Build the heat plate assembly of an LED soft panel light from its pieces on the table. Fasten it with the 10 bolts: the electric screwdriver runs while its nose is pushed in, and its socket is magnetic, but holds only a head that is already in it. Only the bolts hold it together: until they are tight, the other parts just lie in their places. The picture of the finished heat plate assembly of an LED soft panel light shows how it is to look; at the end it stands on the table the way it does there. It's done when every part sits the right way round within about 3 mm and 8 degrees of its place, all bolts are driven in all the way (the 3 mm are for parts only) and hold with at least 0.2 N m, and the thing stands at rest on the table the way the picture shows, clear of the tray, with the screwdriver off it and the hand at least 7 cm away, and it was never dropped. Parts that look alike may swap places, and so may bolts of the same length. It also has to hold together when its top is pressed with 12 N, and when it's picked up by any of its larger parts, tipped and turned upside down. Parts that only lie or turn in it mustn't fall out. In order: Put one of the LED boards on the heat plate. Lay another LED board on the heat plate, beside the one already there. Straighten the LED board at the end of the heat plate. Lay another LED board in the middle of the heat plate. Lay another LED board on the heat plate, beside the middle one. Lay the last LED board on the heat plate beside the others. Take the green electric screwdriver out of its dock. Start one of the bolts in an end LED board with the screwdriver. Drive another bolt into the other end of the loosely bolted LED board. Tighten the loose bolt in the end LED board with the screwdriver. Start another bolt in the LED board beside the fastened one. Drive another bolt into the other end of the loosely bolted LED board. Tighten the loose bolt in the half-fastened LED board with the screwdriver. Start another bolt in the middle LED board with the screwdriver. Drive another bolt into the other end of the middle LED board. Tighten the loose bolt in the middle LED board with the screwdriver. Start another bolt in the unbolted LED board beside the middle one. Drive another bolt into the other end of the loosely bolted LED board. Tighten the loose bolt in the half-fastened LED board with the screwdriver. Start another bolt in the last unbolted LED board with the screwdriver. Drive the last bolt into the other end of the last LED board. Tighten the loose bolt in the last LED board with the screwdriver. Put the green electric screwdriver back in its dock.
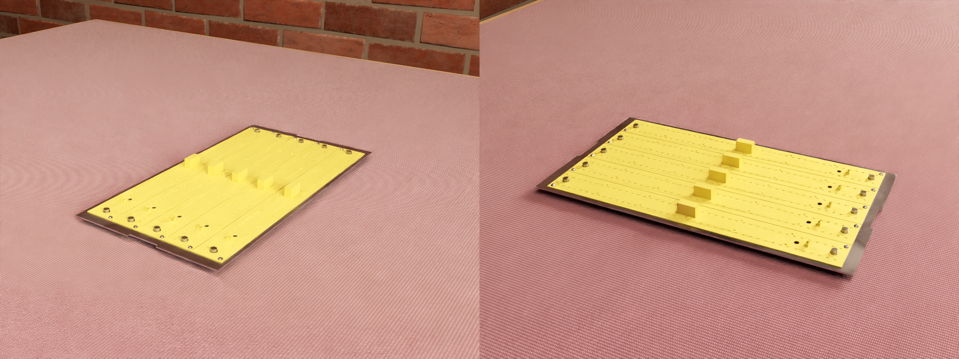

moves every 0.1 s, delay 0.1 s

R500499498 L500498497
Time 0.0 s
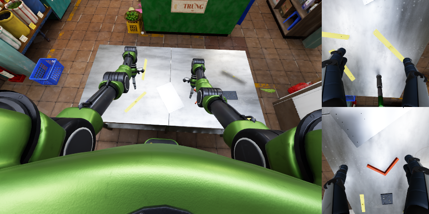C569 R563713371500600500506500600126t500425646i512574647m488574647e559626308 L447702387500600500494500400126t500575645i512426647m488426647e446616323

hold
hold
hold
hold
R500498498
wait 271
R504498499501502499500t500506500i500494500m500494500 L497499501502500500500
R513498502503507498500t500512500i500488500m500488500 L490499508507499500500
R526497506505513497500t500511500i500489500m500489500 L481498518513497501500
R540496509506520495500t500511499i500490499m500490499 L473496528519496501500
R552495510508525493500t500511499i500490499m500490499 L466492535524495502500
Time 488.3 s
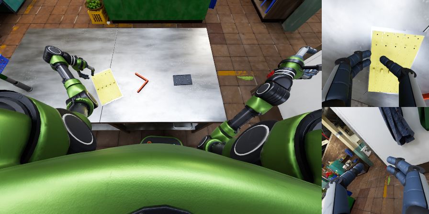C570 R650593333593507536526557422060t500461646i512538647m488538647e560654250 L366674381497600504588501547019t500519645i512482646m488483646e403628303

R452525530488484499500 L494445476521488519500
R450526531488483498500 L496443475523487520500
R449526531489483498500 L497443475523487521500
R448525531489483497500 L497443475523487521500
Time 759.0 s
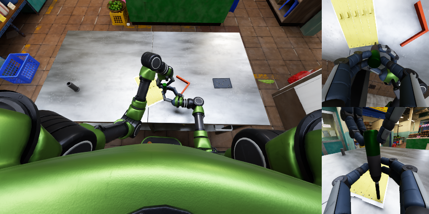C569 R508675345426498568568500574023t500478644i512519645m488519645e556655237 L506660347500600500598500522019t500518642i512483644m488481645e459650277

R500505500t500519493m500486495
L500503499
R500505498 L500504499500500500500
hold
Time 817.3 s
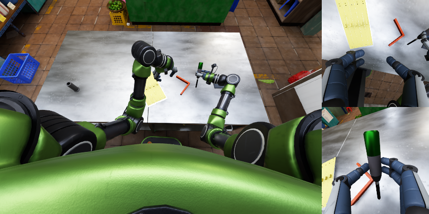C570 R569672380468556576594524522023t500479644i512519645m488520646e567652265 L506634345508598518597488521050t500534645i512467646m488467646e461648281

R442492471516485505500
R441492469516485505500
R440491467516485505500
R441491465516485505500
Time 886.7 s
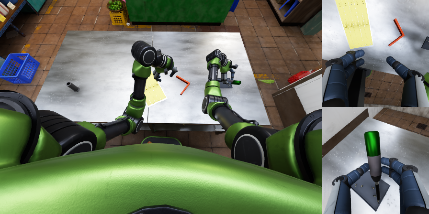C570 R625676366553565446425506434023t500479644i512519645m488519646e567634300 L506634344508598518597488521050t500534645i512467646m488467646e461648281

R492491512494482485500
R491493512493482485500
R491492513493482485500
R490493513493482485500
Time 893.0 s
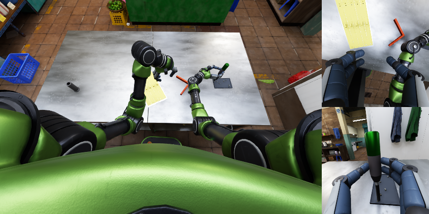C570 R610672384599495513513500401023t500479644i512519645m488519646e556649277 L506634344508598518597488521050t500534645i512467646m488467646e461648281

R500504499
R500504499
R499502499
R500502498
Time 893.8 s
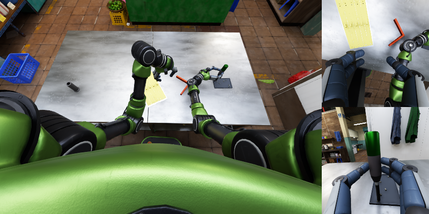C570 R610675384599491513513501401023t500479644i512519645m488519646e556648279 L506634344508598518597488521050t500534645i512467646m488467646e461648281

R499500499
hold
hold
R500500499
R500501499
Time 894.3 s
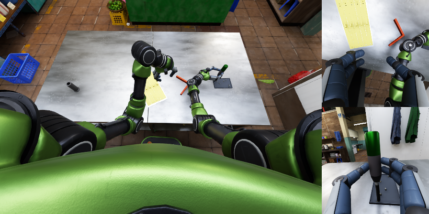C570 R610675384599491513513501401023t500479644i512519645m488519646e556648279 L506634344508598518597488521050t500534645i512467646m488467646e461648281

R500498499
hold
hold
hold
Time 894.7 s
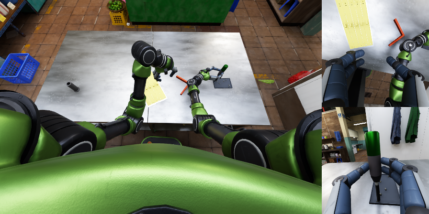C570 R610675384599491513513501401023t500479644i512519645m488519646e556648279 L506634345508598518597488521050t500534645i512467646m488467646e461648281

hold
hold
hold
hold
hold
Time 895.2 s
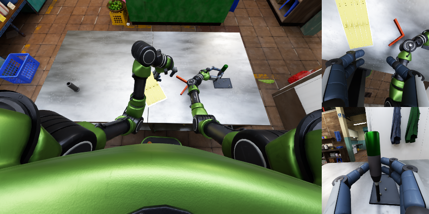C570 R610675384599491513513501401023t500479644i512519645m488519646e556648279 L506634344508598518597488521050t500534645i512467646m488467646e461648281

R500499499500502499500
R500499499500506499500
R500500500500510500500
R500500501500514500500
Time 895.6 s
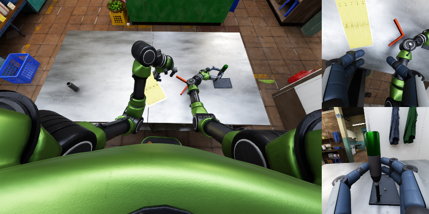C570 R610675384599490510511501401023t500479644i512519645m488519646e556647281 L506634345508598518597488521050t500534645i512467646m488467646e461648281

R500500501500515500500
R500500500500514500500
R500500499500510501500
hold
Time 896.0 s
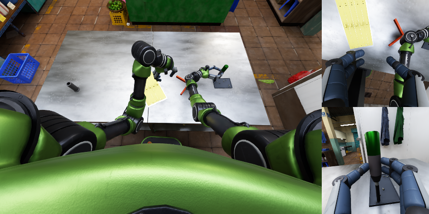C570 R611675384599490493493501400023t500479644i512519645m488519646e555640293 L506634345508598518597488521050t500534645i512467646m488467646e461648281

R500499498
hold
R500497499
R500495499
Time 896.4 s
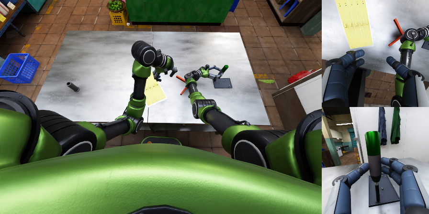C570 R611675384599491490490501401023t500479644i512519645m488519646e555638297 L506634344508598518597488521050t500534645i512467646m488467646e461648281

R500492499
R499488499
R499486498
R499485498
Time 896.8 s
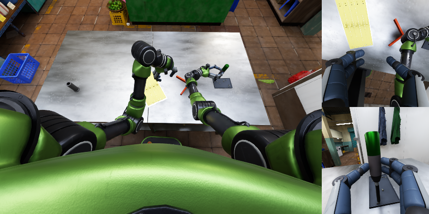C570 R611673384599491490490501401023t500479644i512519645m488519646e555639295 L506634344508598518597488521050t500534645i512467646m488467646e461648281

R499487499
hold
R499496499500500499500
hold
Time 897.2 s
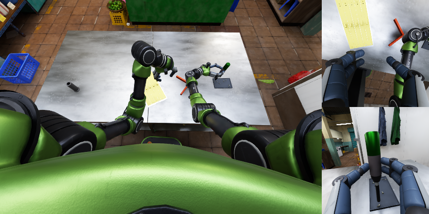C570 R611670384599491490490501401023t500479644i512519645m488519646e555641292 L506634344508598518597488521050t500534645i512467646m488467646e461648281

hold
hold
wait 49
R501494498501501501500
R502488497502502502500
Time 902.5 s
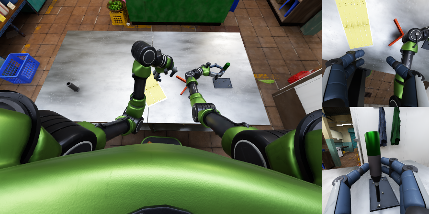C570 R611670384599490490490501401023t500479644i512519645m488519646e555641292 L506634344508598518597488521050t500534645i512467646m488467646e461648281

R503487495503503503500
R505491494504505505500
R506495493505507506500
R507497492506508507500
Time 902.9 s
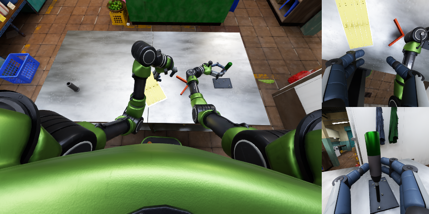C570 R612667382599495485486504401023t500479644i512519645m488519646e555642291 L506634344508598518597488521050t500534645i512467646m488467646e461648281

R508498492507508507500
R508499491507508508500
R508500490507508508500
R507500490507508508500
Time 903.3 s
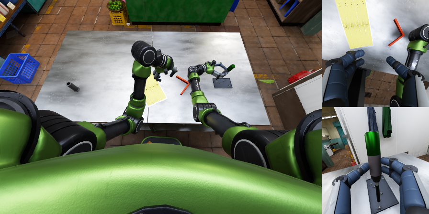C570 R615667380597506476476509403023t500479644i512519645m488519646e556640293 L506634344508598518597488521050t500534645i512467646m488467646e461648281

R506500490507508508500
R506500490507508508500
R506501490507508508500
R506501490507508507500
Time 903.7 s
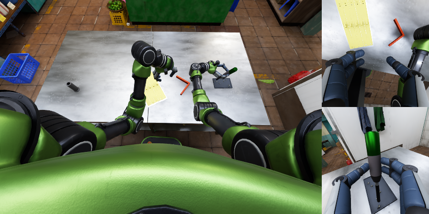C570 R617668377594516469467514407023t500479644i512519645m488519646e557640294 L506634344508598518597488521050t500534645i512467646m488467646e461648281

R506501491507508507500
R506501491506508507500
R506502490506508508500
R505502490506508508500
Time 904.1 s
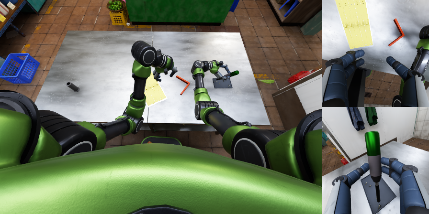C570 R619669373588528461456518412023t500479644i512519645m488519646e558639294 L506634344508598518597488521050t500534645i512467646m488467646e461648281

R505503489507508508500
R504503490507508508500
R504504490507508508500
R504504490507508507500
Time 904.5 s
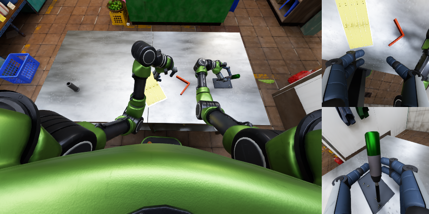C570 R621671370581539456446520418023t500479644i512519645m488519646e560639295 L506634344508598518597488521050t500534645i512467646m488467646e461648281

R504504490507508507500
R503504490507508507500
R503504490506508508500
R503504489506508508500
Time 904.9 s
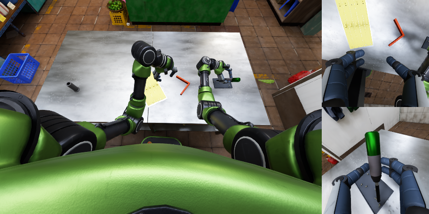C570 R622673367572550452437521426023t500479644i512519645m488519646e561639295 L506634344508598518597488521050t500534645i512467646m488467646e461648281

R502504489506508508500
R501505490507508508500
R501505490507508508500
R502505490507508508500
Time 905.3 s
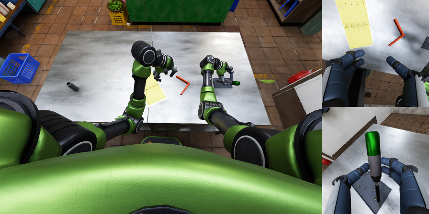C570 R623676364562560450428520433023t500479644i512519645m488519646e563639294 L506634344508598518597488521050t500534645i512467646m488467646e461648281

R501504489507508507500
R501504490507508507500
R500504490507508508500
R500505491506508508500
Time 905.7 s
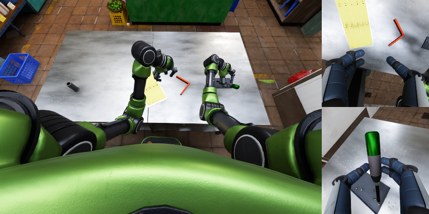C570 R624678360552569450420518442023t500479644i512519645m488519646e565640293 L506634344508598518597488521050t500534645i512467646m488467646e461648281

R500506491506508508500
R500506491506508507500
R500505492507508507500
R499505492506508507500
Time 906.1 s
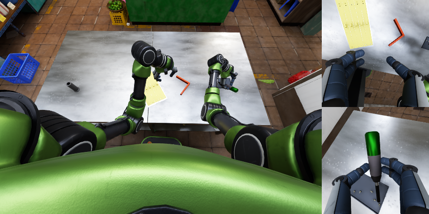C570 R624681358540577451414514451023t500479644i512519645m488519646e567640292 L506634344508598518597488521050t500534645i512467646m488467646e461648281

R499505493505507506500
R499506494505505505500
R499509495504504504500
R498514496
